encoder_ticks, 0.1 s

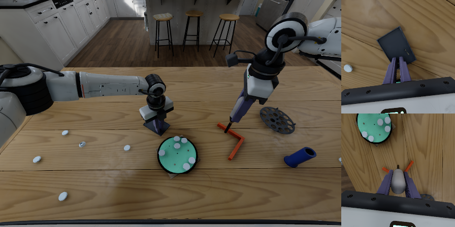R joints 110 50 -108 107 -78 84 -16, 442 -233 187, 0 0 -100, 94 -34 0, 33. L joints 85 15 -107 79 -92 71 99, 494 54 15, 1 0 -100, 56 -83 0, 10. Torso joints 339. Base. Head 0 50. Camera 147 0 543, 64 0 -77, 0 -100 0
3302,2615,821,3267,1158,3006,1869,33,3017,2215,829,2942,1007,2856,3176,10,339,0,0,2048,2048,2617

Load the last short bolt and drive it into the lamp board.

3304,2615,821,3267,1158,3007,1870,0,3017,2216,829,2943,1006,2856,3176,7,339,0,0,2048,2047,2617
